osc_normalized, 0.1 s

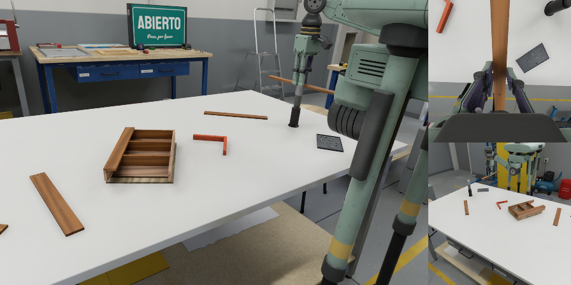R 540 -144 260, 0 0 -100, 5 -100 0, 25. Base. Camera -157 693 460, 75 -52 -40, -55 -84 5

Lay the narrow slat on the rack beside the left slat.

[0.000, 0.000, 0.000, 0.000, 0.000, 0.000, 0.80, 0.010, 0.119, 0.002]
